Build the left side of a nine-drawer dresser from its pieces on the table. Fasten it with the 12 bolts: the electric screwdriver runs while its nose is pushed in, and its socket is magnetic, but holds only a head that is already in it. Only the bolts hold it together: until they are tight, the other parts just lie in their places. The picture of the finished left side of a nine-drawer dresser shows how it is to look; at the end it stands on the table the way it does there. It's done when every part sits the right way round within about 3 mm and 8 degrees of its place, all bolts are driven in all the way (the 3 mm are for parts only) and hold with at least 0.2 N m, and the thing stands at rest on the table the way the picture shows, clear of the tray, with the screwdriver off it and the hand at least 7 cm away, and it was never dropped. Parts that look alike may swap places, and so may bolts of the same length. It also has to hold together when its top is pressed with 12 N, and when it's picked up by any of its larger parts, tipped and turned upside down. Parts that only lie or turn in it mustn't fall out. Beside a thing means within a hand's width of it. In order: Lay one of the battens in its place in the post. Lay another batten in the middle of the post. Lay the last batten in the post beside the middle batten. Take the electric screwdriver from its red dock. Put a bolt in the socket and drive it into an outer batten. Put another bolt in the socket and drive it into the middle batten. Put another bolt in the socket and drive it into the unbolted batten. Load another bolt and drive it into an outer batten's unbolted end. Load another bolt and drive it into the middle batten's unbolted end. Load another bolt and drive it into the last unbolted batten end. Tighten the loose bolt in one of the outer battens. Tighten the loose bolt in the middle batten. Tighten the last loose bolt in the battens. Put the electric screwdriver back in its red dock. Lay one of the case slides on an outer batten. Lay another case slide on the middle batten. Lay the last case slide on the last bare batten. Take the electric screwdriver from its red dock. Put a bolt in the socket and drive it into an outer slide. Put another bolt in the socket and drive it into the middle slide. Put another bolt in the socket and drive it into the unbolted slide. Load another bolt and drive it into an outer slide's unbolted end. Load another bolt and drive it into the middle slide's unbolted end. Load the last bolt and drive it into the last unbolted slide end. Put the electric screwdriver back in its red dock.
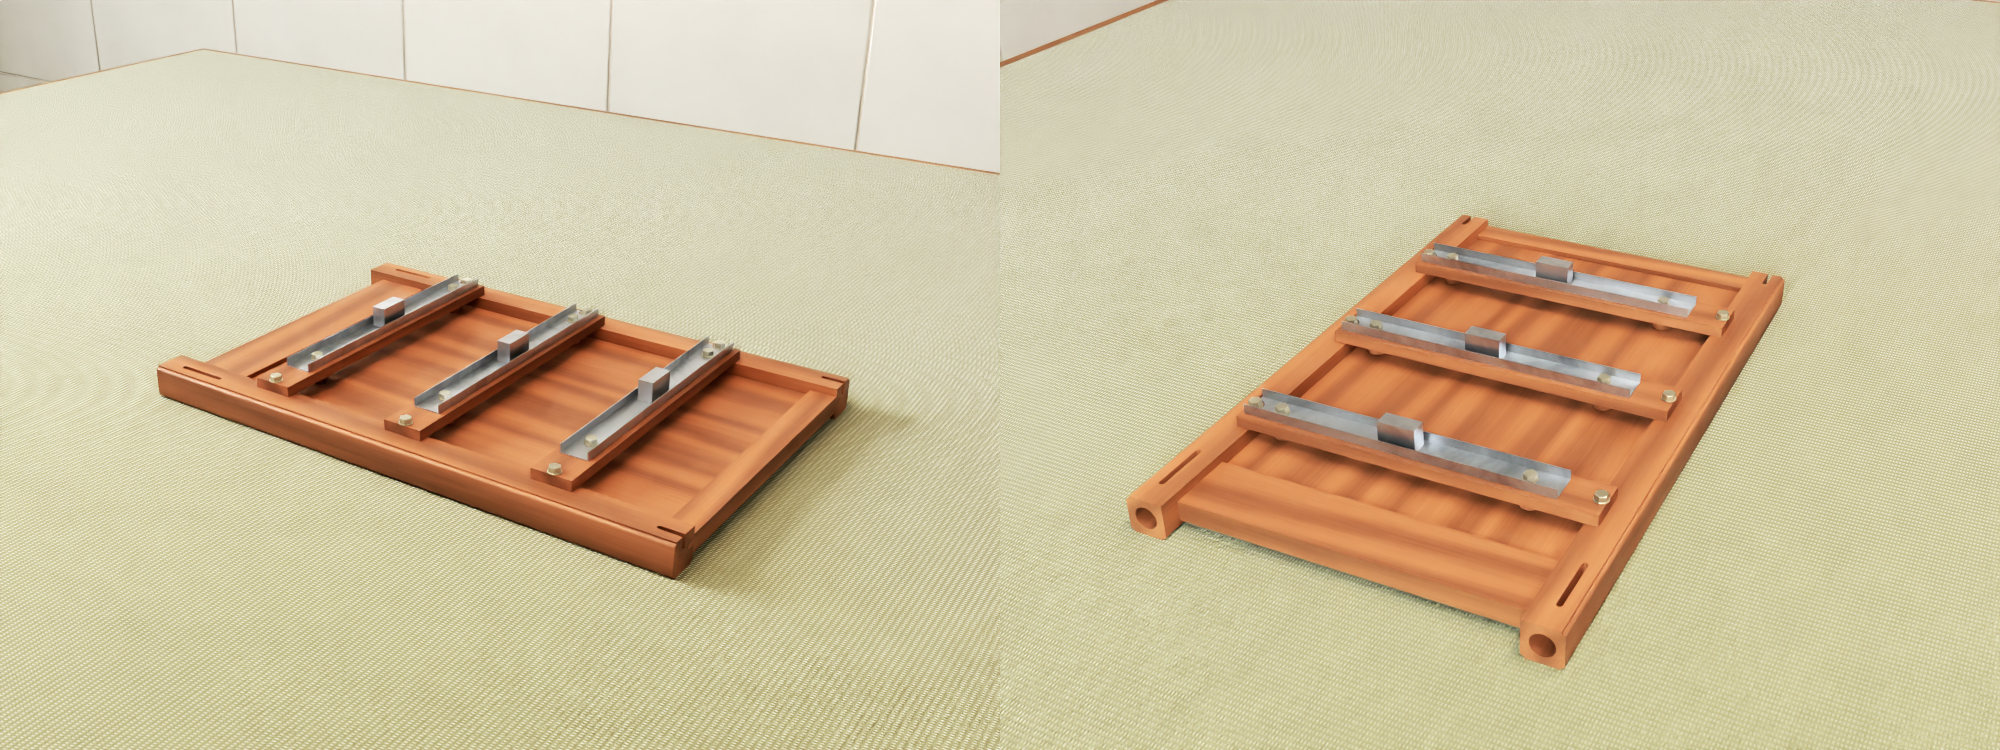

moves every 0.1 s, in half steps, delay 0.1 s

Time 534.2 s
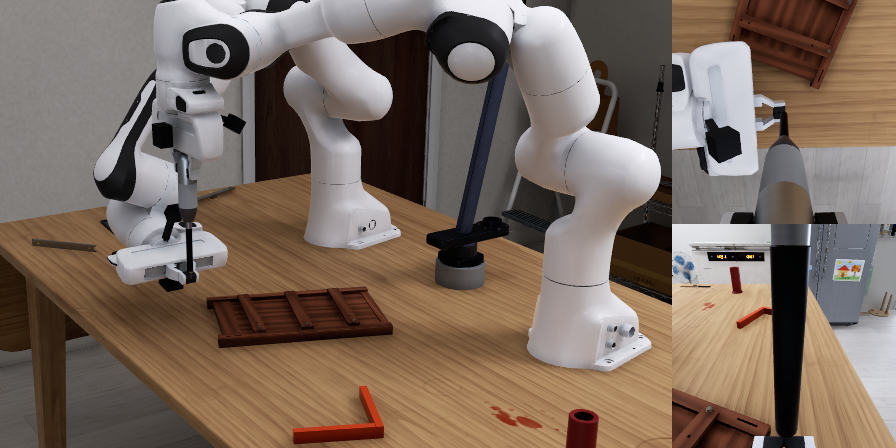C518 R442669685555517418417500444001e467562771 L442622685501600501556500417032e556552652

hold
hold
hold
hold
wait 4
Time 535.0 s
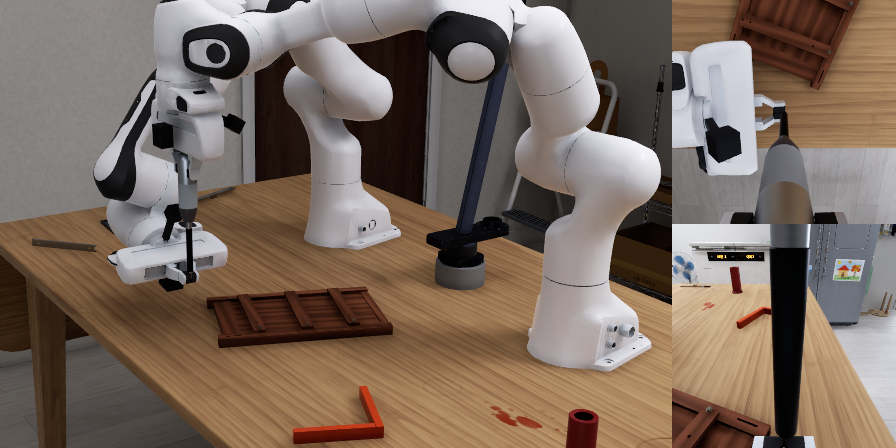C518 R442669685555517418417500444001e468562771 L442622685501600501556500417032e556552652

hold
hold
hold
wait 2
L500496500
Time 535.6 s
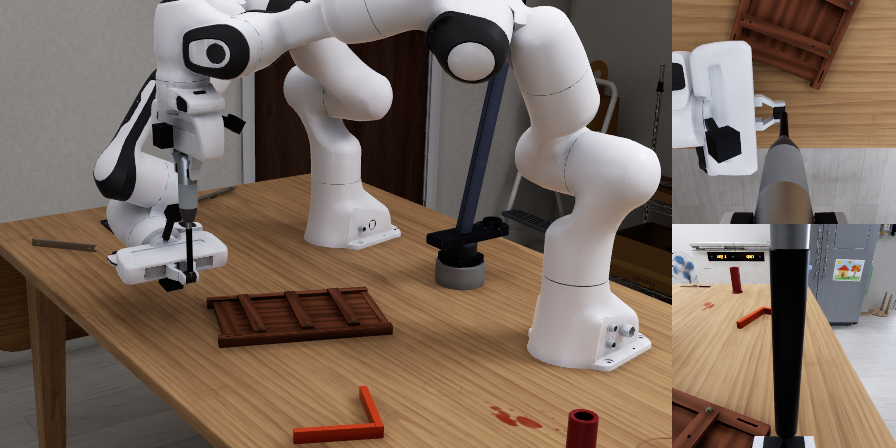C518 R442669685555517418417500444001e468562771 L442622685501600501556500417032e556552652

L500494500
hold
hold
hold
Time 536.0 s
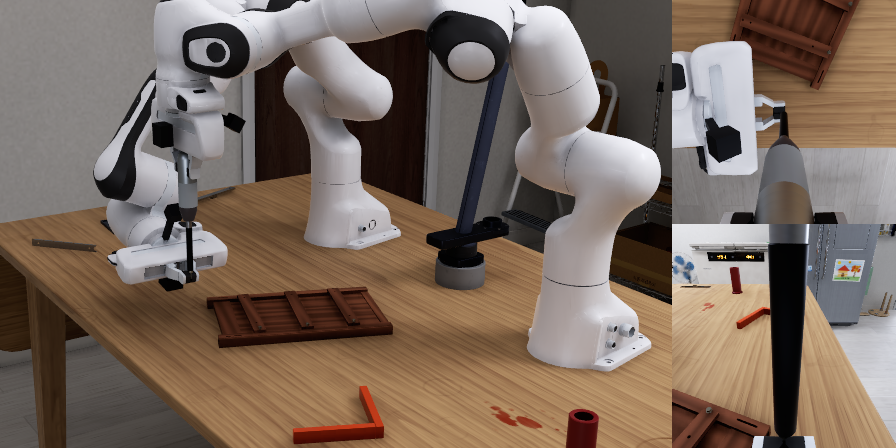C518 R442669685555517418417500444002e468562771 L442622685502600501556500417032e556552652

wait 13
L500500500
L498502499500506500500
L498502499500522500500
L499498502500544500500e496510486
